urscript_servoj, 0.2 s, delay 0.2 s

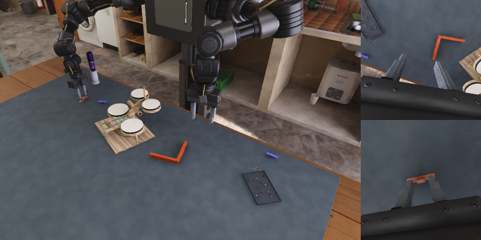R joints 66 56 -100 91 -60 -14 19, 444 -432 29, 0 0 -100, -97 -24 0, 33. L joints 109 54 -118 112 -74 6 -21, 470 389 255, 0 0 -100, 23 -97 0, 60. Torso joints 811. Camera 1116 747 823, -64 -45 -62, -58 81 0
servoj([1.1460, 0.9737, -1.7413, 1.5944, -1.0504, -0.2452, 0.3334]) # right
rq_move(178) # right
servoj([1.9001, 0.9400, -2.0654, 1.9464, -1.2899, 0.0991, -0.3609]) # left
rq_move(116) # left
set_torso([0.811])

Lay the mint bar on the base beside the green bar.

servoj([1.1203, 0.9629, -1.7458, 1.5642, -1.0167, -0.2547, 0.3070]) # right
